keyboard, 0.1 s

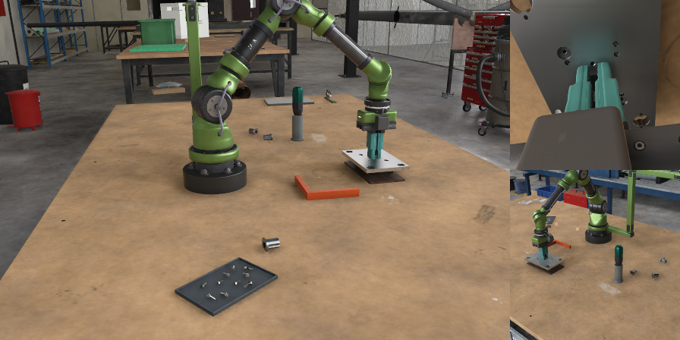R 323 387 1280, 0 100 0, -98 0 -19, 7. Camera 1199, -1 32 95, 100 2 0

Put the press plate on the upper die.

> f1 x7
